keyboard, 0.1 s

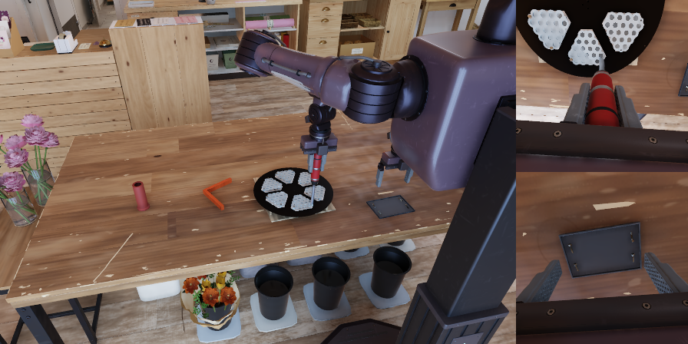R 487 778 1043, 0 100 0, 98 0 20, 104. L 191 686 999, -1 100 0, 98 1 20, 29. Base. Camera 1644, -1 58 82, 100 1 0

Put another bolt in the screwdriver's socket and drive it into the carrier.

L> f1 x29
